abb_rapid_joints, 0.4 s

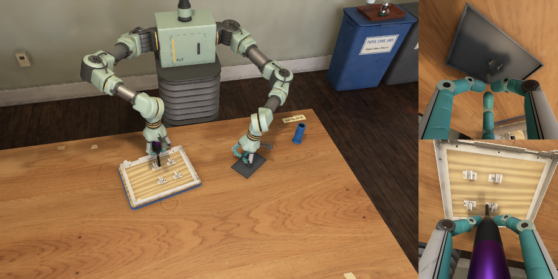R joints 105 35 -114 93 -106 90 -51, 538 -211 130, 1 -2 -100, -19 -98 2, 24, tips 0 -22 144, 17 8 144, -17 9 144. L joints 76 32 -84 75 -119 97 21, 564 170 28, -8 -19 -98, 98 14 -11, 12, tips 0 13 133, 12 -7 133, -12 -7 133. Torso joints 302. Base. Camera 1464 -190 1165, -67 15 -73, 20 98 2
T_ROB_R: MoveAbsJ [105.1,35.1,-114.0,93.0,-106.0,89.5,-51.4], vmax, fine, tool0;
T_ROB_R: g_MoveTo 23.5;
T_ROB_R: Set_thumb [0.0,-21.6,144.4];
T_ROB_R: Set_index [16.6,8.4,144.4];
T_ROB_R: Set_middle [-17.1,8.5,144.4];
T_ROB_L: MoveAbsJ [75.9,31.9,-84.2,75.3,-119.4,97.0,21.1], vmax, fine, tool0;
T_ROB_L: g_MoveTo 11.5;
T_ROB_L: Set_thumb [0.0,13.5,132.7];
T_ROB_L: Set_index [12.1,-7.0,132.8];
T_ROB_L: Set_middle [-12.0,-6.8,132.6];
Set_torso [302.2];
Set_base [0.0,0.0,0.0];

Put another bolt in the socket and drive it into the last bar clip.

T_ROB_R: MoveAbsJ [104.6,35.2,-114.0,93.0,-106.2,89.0,-51.2], vmax, fine, tool0;
T_ROB_R: g_MoveTo 9.0;
T_ROB_R: Set_thumb [2.0,3.4,129.4];
T_ROB_R: Set_index [-14.4,-13.5,116.4];
T_ROB_R: Set_middle [5.8,-4.6,128.4];
T_ROB_L: MoveAbsJ [75.9,31.8,-84.2,75.2,-119.4,97.0,21.1], vmax, fine, tool0;
T_ROB_L: g_MoveTo 11.2;
T_ROB_L: Set_index [12.2,-7.1,132.8];
T_ROB_L: Set_middle [-12.2,-6.6,133.3];
Set_base [0.0,-0.1,0.0];
